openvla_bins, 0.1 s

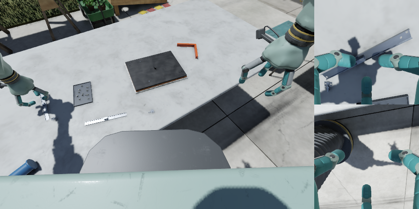R 333 -76 452, 0 52 85, 99 11 -7, 79, tips 0 -48 146, 41 24 146, -41 24 146. L -596 -27 694, 0 52 85, -52 -73 45, 39, tips 0 28 133, 24 -14 133, -24 -14 133. Base. Head -2 59. Camera 1376, 0 -52 -85

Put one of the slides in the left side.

128 128 128 128 128 128 143 128 128 128 128 128 128 128 128 128 128 130 131 128 128 128 59 128 126 128 127 128 128 129 128 128 128 128 128 128 128
